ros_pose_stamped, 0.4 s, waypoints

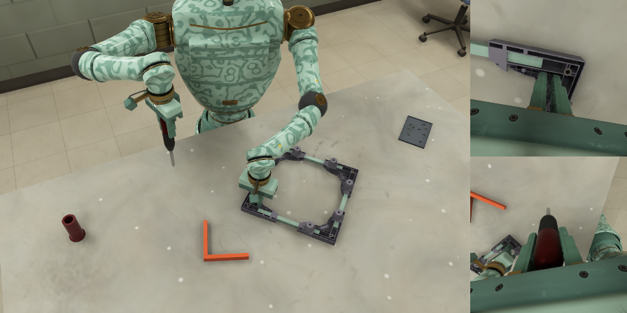R 521 -199 282, 0 0 -100, -80 -60 0, 32. L 606 59 21, 0 0 -100, -49 -87 0, 8. Base. Camera 1340 -66 1086, -66 5 -75, 7 100 0
right_pose: {position: {x: 0.5209, y: -0.1986, z: 0.2820}, orientation: {x: -0.895, y: 0.446, z: 0.002, w: 0.000}}
right_gripper: {position: 0.0316}
left_pose: {position: {x: 0.6060, y: 0.0589, z: 0.0211}, orientation: {x: 0.967, y: -0.253, z: -0.001, w: 0.000}}
left_gripper: {position: 0.0080}
base: {forward: 0.0000, left: 0.0000, turn_left: 0.000}

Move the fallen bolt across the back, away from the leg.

right_pose: {position: {x: 0.5207, y: -0.1985, z: 0.2831}, orientation: {x: -0.895, y: 0.446, z: 0.002, w: 0.000}}
right_gripper: {position: 0.0000}
left_pose: {position: {x: 0.6067, y: 0.0587, z: 0.0215}, orientation: {x: 0.967, y: -0.253, z: -0.001, w: 0.001}}
left_gripper: {position: 0.0050}
